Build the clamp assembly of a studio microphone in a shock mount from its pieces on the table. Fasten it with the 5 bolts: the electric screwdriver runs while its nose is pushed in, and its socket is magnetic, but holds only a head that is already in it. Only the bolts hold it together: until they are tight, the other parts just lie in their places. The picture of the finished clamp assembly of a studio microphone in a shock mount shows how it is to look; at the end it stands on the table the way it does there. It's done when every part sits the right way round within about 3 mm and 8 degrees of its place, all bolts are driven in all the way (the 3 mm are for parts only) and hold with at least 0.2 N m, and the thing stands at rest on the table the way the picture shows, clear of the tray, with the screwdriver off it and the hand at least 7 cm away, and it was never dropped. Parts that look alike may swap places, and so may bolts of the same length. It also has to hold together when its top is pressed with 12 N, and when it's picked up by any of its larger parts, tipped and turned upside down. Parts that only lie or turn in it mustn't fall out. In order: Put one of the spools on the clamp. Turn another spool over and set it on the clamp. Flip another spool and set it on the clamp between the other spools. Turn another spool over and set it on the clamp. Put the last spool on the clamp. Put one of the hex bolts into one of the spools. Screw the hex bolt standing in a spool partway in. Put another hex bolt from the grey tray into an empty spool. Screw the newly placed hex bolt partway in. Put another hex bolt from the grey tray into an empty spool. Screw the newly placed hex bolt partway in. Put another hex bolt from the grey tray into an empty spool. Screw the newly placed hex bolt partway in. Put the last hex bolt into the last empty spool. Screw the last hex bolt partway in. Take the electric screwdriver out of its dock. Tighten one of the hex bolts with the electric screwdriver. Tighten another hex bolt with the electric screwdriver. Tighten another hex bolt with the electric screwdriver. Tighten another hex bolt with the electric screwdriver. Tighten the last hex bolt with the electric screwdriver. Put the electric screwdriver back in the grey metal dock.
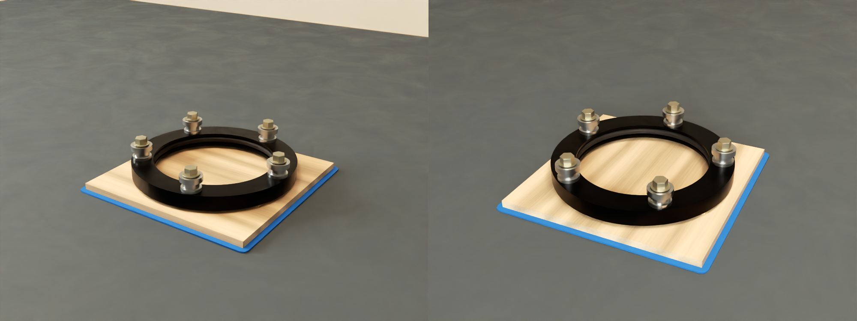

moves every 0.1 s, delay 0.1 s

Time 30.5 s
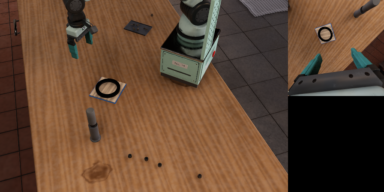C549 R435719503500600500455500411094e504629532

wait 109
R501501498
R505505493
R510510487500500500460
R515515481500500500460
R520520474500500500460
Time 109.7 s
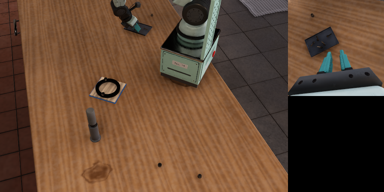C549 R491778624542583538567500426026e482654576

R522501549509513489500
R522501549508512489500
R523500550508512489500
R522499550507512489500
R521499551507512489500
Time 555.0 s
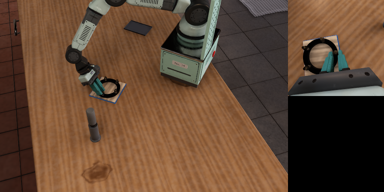C549 R448788505547585477463495407018e469679547

hold
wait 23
R500500500500500500506
R500499500501492503500
R501498499503480507500
R501498498503468512500
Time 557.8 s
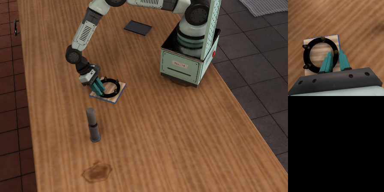C549 R448788505545588484476495403024e469677544

R501498498502461514500
R501497498501457515500
R501497498499456516500
R502497498496454515500
R502498499494454513500
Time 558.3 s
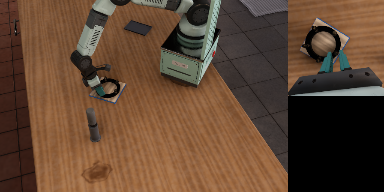C549 R449787504521597509550497414024e475666533

R502498500493455510500
R502498501492455508500
R502499501492454506500
R501499500493453504500
R500500500495453502500
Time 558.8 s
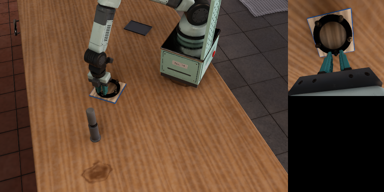C549 R450786504501600504598499480024e477660538

R500500500496453500500e493506525
R501501500498453500500
R500501501499452500500
R500500500500452500500
R500500500500453500500
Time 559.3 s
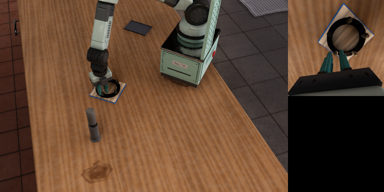C549 R450786504500600500574500568024e474663548

R501500500500452500500
R500500500500453500500
R500500500500452500500
R499500500500453500500
R500500500500452500500
